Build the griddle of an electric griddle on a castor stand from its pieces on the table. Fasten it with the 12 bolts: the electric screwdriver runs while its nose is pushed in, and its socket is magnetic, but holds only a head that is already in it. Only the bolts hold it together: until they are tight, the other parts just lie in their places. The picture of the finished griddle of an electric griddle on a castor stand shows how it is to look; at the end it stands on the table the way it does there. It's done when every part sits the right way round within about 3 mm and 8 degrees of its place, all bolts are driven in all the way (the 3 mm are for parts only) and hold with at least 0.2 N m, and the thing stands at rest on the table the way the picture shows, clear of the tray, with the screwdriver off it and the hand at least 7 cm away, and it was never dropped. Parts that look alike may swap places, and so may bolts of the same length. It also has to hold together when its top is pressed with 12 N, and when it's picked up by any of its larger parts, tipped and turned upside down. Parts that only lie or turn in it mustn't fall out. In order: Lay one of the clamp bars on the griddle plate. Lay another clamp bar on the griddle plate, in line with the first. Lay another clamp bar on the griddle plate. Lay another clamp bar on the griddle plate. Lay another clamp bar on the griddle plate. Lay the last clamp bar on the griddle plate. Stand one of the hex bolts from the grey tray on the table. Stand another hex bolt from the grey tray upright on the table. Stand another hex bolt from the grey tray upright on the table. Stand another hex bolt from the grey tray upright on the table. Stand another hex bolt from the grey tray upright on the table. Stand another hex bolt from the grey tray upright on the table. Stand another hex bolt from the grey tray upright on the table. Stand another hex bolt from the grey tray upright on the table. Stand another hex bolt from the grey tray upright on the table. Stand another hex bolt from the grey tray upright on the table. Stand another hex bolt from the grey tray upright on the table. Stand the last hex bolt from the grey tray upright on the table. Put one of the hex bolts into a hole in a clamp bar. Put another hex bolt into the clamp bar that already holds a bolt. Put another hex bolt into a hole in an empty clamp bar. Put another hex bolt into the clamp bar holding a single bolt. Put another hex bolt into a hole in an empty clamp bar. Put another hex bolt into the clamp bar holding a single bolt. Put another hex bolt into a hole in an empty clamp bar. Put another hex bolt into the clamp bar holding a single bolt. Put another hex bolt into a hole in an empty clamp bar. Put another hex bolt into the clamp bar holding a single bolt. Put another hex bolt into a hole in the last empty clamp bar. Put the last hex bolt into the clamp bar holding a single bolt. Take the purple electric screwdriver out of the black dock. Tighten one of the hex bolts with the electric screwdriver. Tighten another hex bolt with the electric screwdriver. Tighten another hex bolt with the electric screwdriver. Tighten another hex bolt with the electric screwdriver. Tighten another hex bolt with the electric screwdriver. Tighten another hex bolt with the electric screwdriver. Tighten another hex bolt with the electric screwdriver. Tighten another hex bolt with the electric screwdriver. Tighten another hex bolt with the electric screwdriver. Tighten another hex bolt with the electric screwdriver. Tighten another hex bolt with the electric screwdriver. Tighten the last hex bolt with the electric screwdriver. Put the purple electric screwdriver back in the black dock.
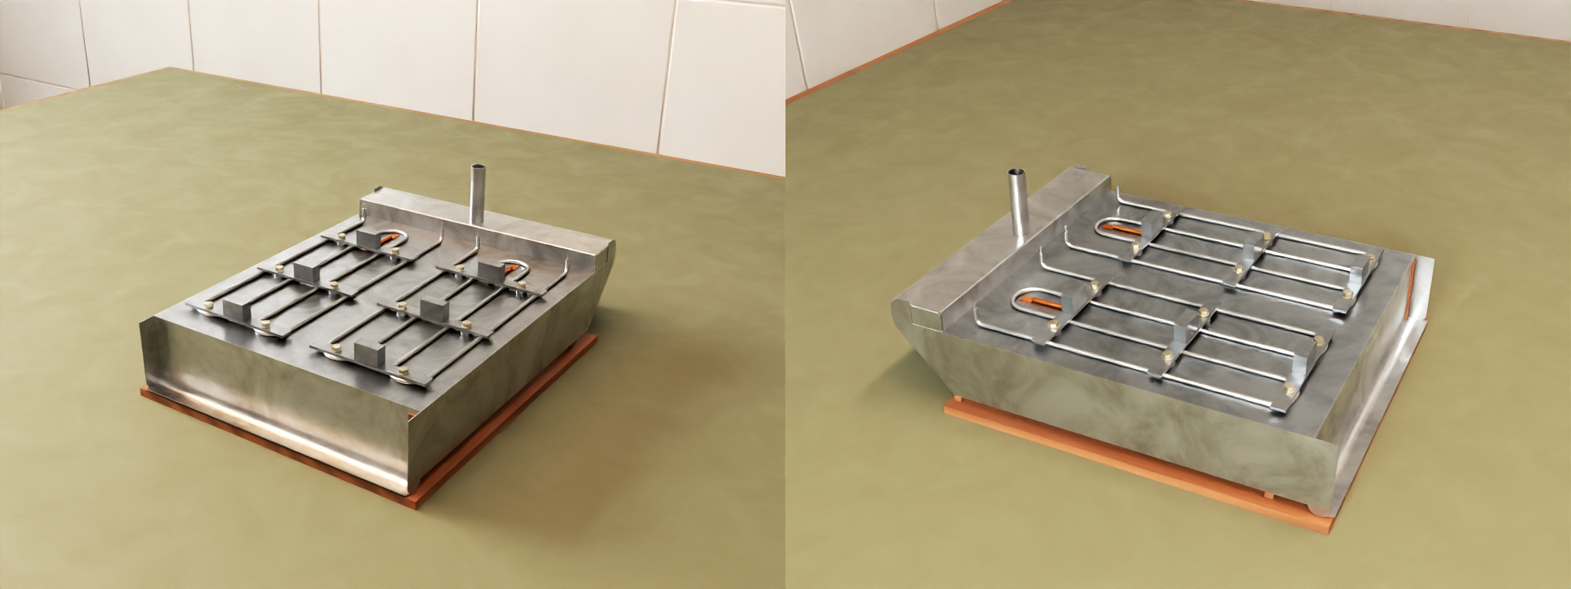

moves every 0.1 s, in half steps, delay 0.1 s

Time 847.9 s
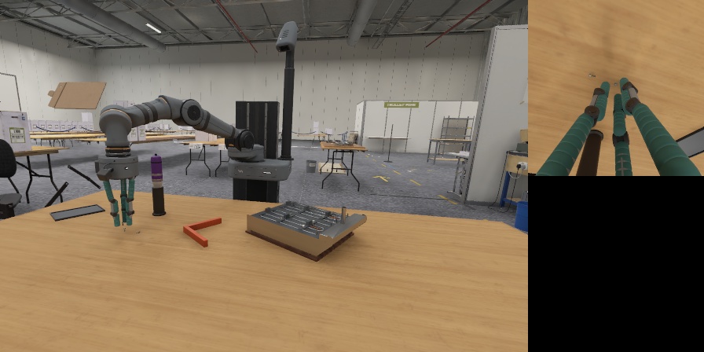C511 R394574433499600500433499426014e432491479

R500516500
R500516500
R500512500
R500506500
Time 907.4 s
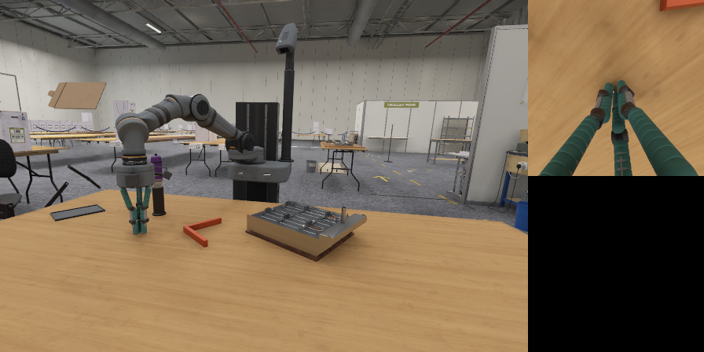C511 R408579430501600499598499480009e438486478

R515480524
R522482541e526460525
R531480558
R540474573
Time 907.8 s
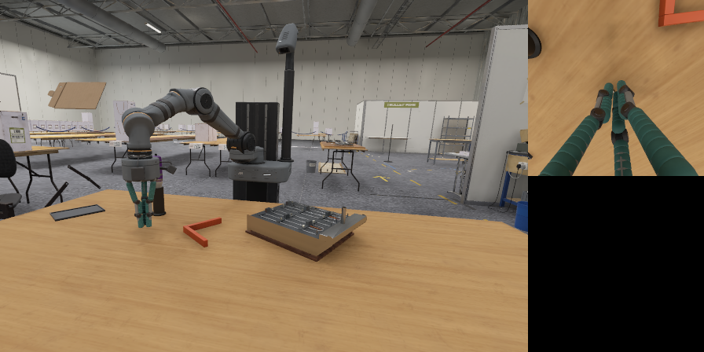C511 R411575435501600498598499480009e442480482

R545470584501500498500
R547470588
R548470589
R550472587
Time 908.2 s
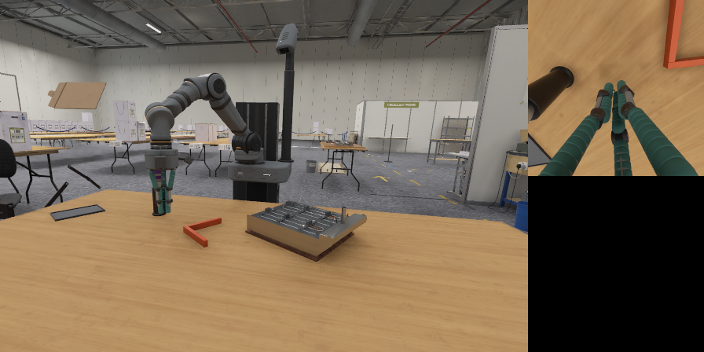C511 R422568455501600497598498479009e455462498

R550472587
R548470589
R547470588
R549472584
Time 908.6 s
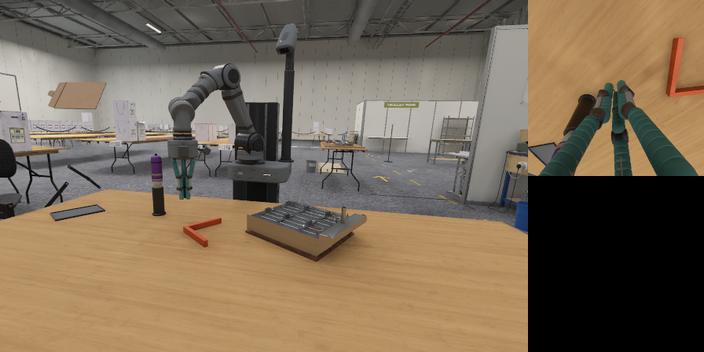C511 R433562474501600497598498479009e467452513

R549478574502500494500
R547484560501500488500
R545494544502500481500
R544504525500498473500
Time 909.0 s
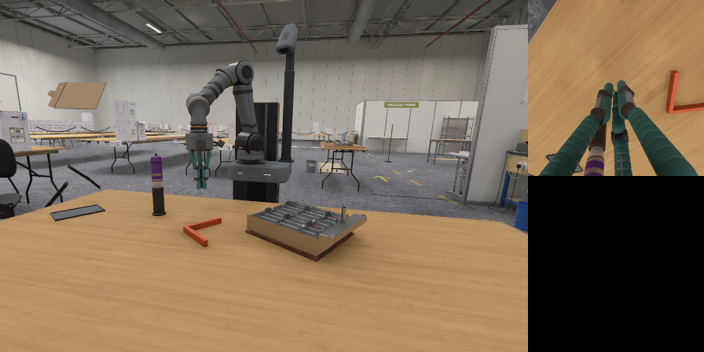C511 R443557489506600496598493480009e475449523

R542510507497498468500
R542516494495500464500
R541518488494500461500
R541520488493500460500
